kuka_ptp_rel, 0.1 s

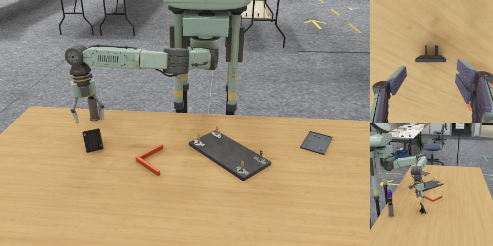R joints 9 106 90 84 -99 -96 -122, 603 -435 141, 12 7 -99, -49 87 0, 84. Torso joints 609. Base. Camera 1743 63 788, -86 -9 -50, -10 100 -1

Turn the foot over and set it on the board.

PTP_REL {A1 1.78, A2 0.01, A3 2.07, A4 0.82, A5 2.42, A6 -0.49, A7 -2.20}
GRIP(84.0)
